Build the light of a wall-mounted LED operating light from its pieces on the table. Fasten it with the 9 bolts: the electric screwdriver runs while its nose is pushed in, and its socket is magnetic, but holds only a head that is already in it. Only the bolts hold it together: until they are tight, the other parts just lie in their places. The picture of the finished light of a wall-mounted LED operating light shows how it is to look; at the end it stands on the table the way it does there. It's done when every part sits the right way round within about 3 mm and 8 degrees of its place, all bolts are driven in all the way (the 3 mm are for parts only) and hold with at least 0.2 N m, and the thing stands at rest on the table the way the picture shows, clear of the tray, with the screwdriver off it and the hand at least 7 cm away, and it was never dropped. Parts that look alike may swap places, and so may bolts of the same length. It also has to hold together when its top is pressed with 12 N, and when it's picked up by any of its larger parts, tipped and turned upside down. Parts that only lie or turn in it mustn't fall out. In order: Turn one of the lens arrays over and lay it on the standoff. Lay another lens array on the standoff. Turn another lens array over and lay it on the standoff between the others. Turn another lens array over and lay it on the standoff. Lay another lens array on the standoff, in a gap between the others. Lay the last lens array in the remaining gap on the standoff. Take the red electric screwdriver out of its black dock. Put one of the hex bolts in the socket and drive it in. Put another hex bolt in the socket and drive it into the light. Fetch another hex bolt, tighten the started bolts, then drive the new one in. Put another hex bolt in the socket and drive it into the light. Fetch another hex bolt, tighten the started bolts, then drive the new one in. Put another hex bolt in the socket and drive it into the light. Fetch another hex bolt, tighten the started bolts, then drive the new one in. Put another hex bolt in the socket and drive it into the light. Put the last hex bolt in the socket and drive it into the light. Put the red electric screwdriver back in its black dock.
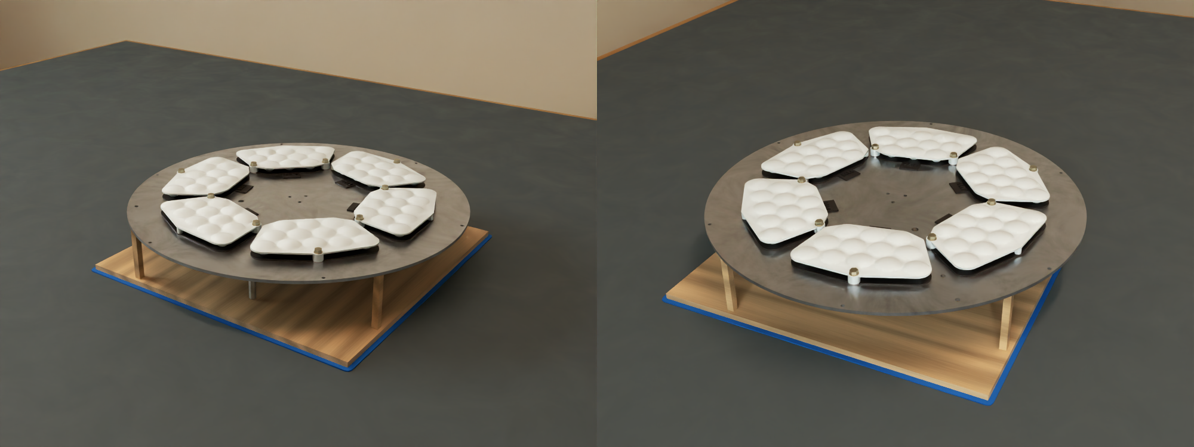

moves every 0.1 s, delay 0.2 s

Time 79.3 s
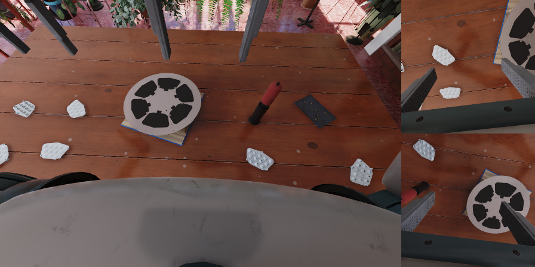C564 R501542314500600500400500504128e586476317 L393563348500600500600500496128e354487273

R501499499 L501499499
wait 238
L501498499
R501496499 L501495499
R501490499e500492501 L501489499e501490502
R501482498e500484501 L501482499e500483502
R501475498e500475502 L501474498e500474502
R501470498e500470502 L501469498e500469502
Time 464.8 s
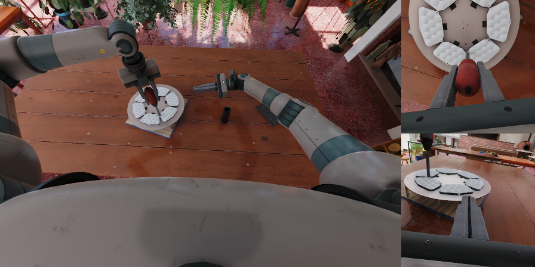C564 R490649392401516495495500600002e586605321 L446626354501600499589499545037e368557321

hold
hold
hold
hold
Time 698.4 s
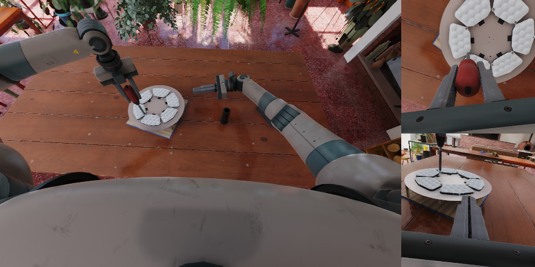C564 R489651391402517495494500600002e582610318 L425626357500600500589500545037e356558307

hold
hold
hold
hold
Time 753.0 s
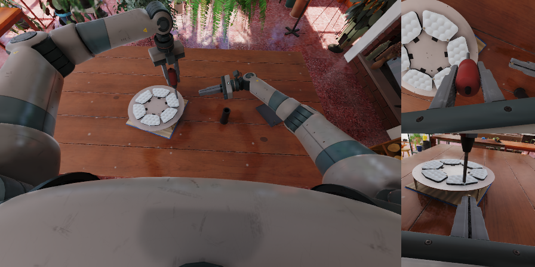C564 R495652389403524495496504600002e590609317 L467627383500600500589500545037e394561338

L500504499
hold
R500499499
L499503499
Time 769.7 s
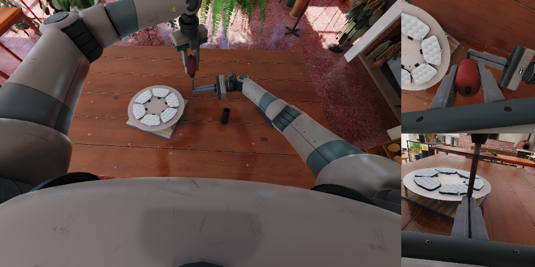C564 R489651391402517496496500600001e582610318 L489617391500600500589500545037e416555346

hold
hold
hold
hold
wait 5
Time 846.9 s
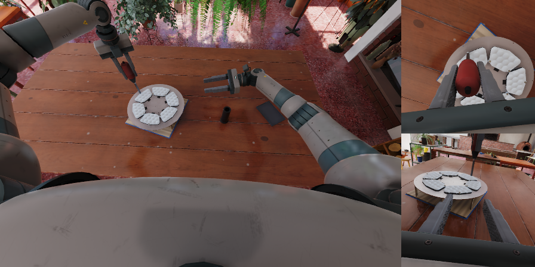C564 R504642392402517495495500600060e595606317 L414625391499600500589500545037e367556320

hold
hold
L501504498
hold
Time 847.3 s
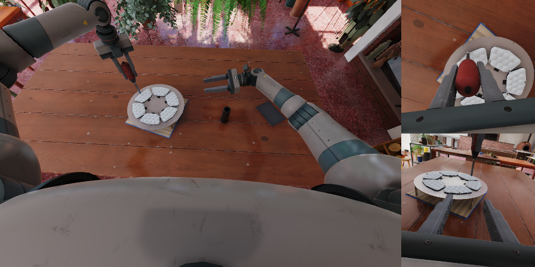C564 R504642392402517495495500600060e595606317 L414626391500600500589500545037e367556320

hold
hold
hold
hold
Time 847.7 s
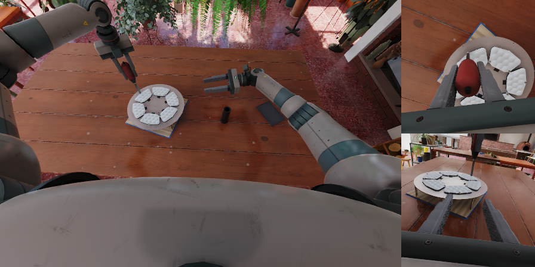C564 R504642392402517495495500600060e595606317 L414626391499600501589500545037e367556320

hold
hold
hold
hold
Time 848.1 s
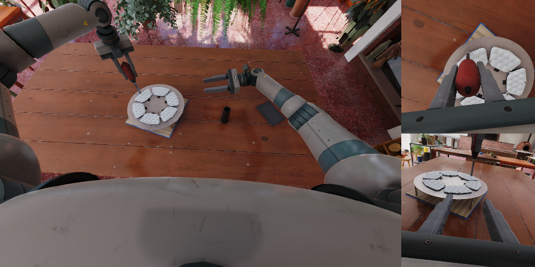C564 R504642392402517495495500600060e595606317 L414626391499600501589500545037e367556320

hold
hold
hold
hold
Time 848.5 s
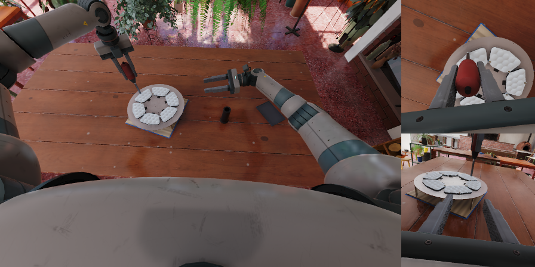C564 R504642392402517495495500600060e596606317 L414626391500600501589500546037e366556320

hold
hold
hold
hold
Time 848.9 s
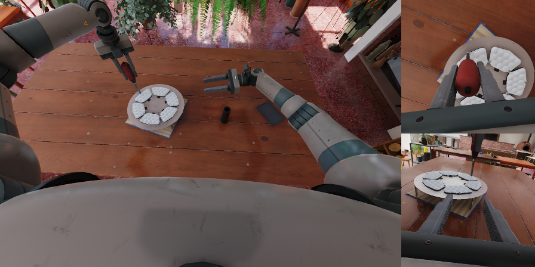C564 R504642392402517495495500600060e595606317 L414626391499600501589500545037e367556320

hold
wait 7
L500502499
L500500499
L500496499
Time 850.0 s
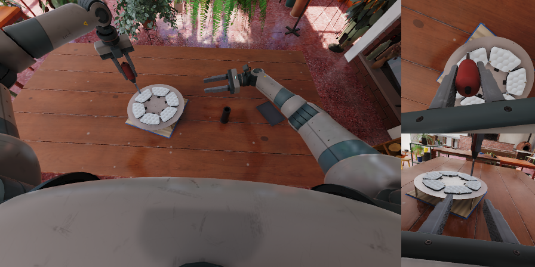C564 R504642392402517495495500600060e596606317 L414626391499600501589500545037e367556320

L501491499
L502484498
L507477497
L517471493
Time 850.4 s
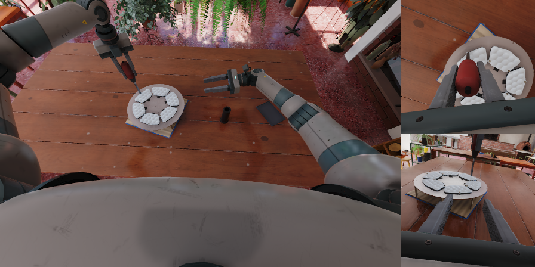C564 R504642392402517495495500600060e596606317 L414625391500600500589500545037e366556320

L530473489
L544480485
L555485483e521495518
Re494497503 L561489482
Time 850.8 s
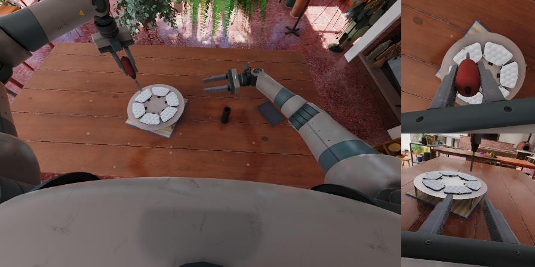C564 R504642392402517495495500600060e596606317 L418618389500600501589500545037e367553320

L564489481e529497523
L565491480
L566490480
L567490480
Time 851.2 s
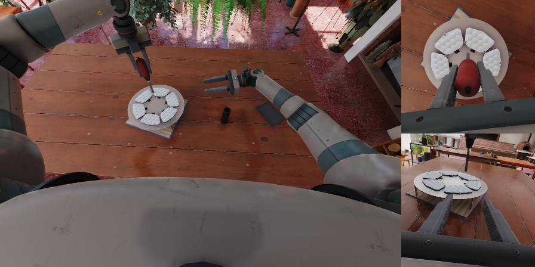C564 R504643392402517495495500600060e595606317 L436615384499600501589500545037e374553326

L567490480
L567490481
L566490480
L565490480
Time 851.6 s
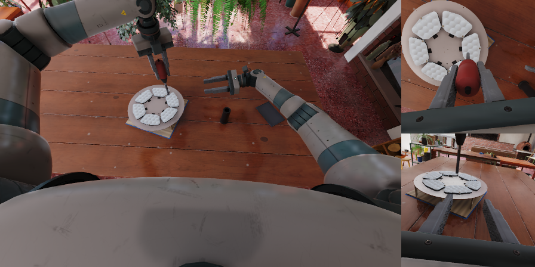C564 R504643392402517495495500600060e595606317 L460613377499600500589500545037e385553334

L564489480
L563490481e550495519
L563490481
L563490482
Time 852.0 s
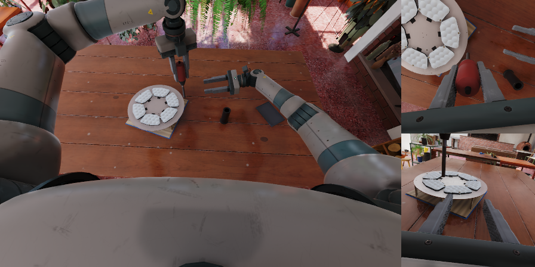C564 R504643392402517495495500600060e595606317 L479610372499600500589500545037e400552342

L564490481
L564489481
L564489480
L564490480
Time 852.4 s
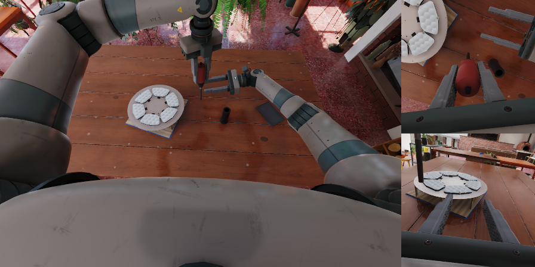C564 R504643392402517495495500600060e595606317 L502607366499600500589501545037e418550347

L561494480
L553501483
L542510486
L527521490
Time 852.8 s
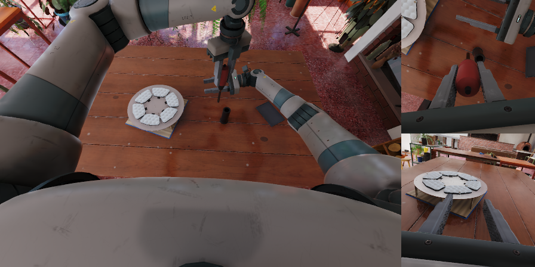C564 R504643392402517495495500600060e595606317 L523605360499600500589501545037e437548350

L515530494
L505535497
L501538499
L500540499
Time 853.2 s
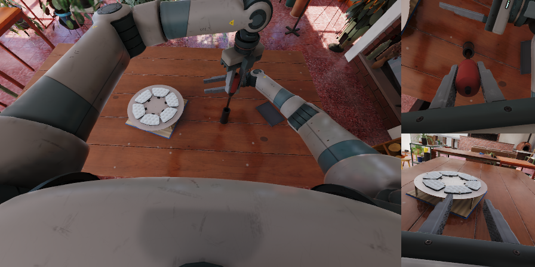C564 R504643392402517495495500600060e594606317 L532612357499600500589501545037e448551349

L500541499
L500538499
L499533499
L499524499
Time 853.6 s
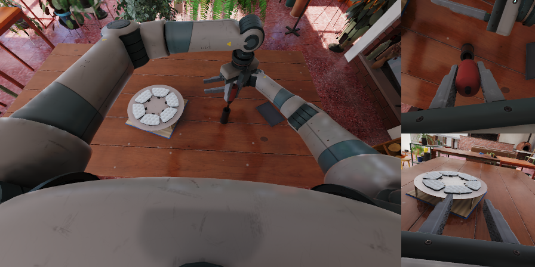C564 R504643392402517495495500600060e595606317 L533624357500600500589500545037e448559348

L499516498
hold
L500502499
hold
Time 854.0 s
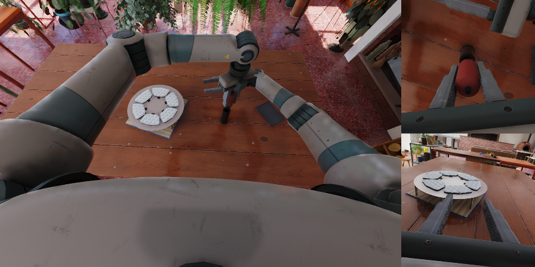C564 R504643392402517495495500600060e595606317 L533635357500600500589500545037e449565347

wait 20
L498499498
L498502498
L498505497501500499500
L498507497
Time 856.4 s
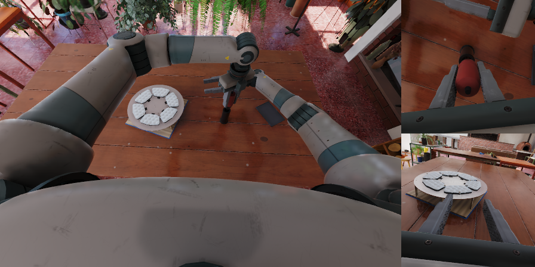C564 R504643392402517495495500600060e595606317 L533635357500600500589500545037e449565347

L498507497
L498507498
L498507499
L499507499
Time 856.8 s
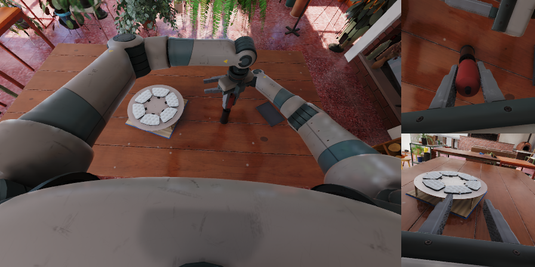C564 R504643392402517495495500600060e595606317 L533637357500600501589499545037e448567347

L499505499
L499503499
hold
hold
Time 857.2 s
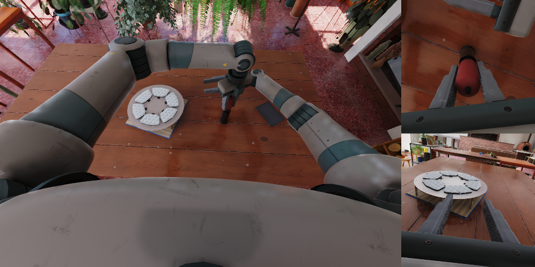C564 R504643392402517495495500600060e595606317 L532641357500600501589499545037e448568346

hold
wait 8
L500500498500500500536
hold
hold
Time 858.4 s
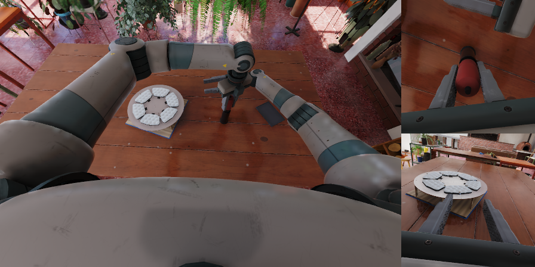C564 R504643392402517495495500600060e595606317 L532641357500600501589499545037e448569346

hold
hold
hold
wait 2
L499498499
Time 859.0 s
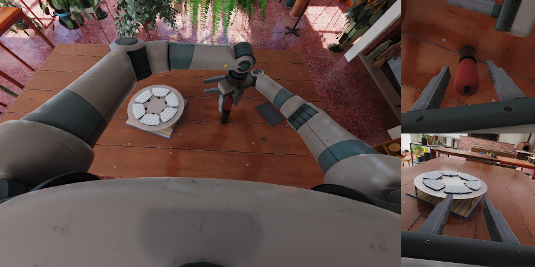C564 R504643392402517495495500600060e594606317 L533641356500600501589499545073e448569346

L499494499
L499488499
L499479499
L499470499
L499460499
L499453498
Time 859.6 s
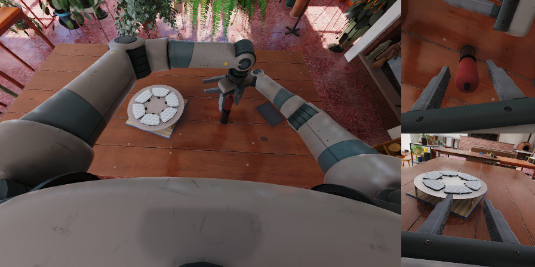C564 R504643392402517495495500600060e595606317 L533639356500600501589499545073e448567347

L499449498
L498449498
L499453498
L499459498
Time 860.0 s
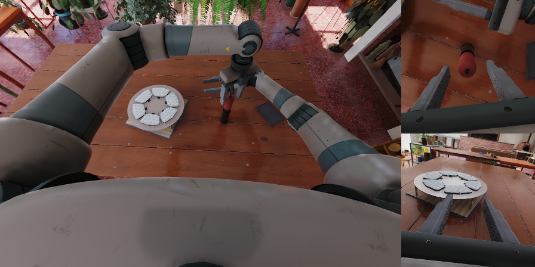C564 R504643392402517495495500600060e595606317 L533627356500600501589499545073e448559348

L500470498
L499479499
L499488499
hold
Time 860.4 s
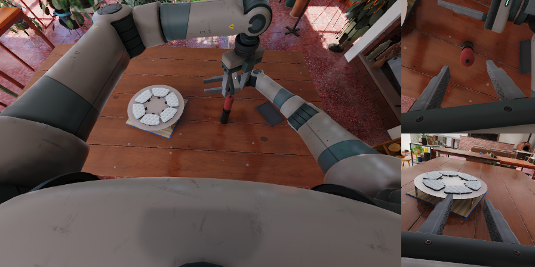C564 R504643392402517495495500600060e594606317 L533611356500600501589499545073e448551349

hold
hold
hold
hold
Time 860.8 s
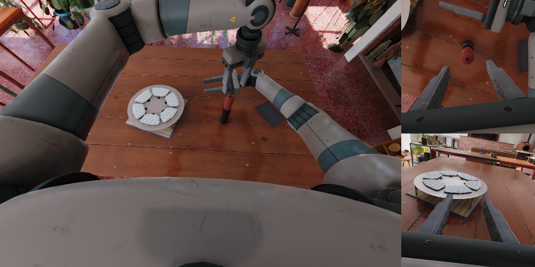C564 R504643392402517495495500600060e594606317 L533608356500600501589499545073e448549349

hold
hold
hold
hold
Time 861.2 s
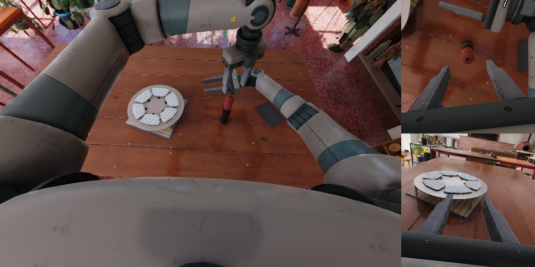C564 R504643392402517495495500600060e595606317 L533608356500600501589499545073e448549349

hold
hold
hold
hold
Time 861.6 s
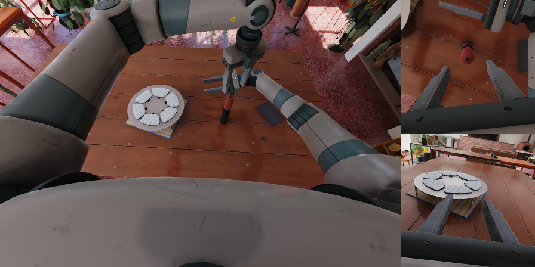C564 R504643392402517495495500600060e595606317 L533608356500600501589499545073e448549349

done
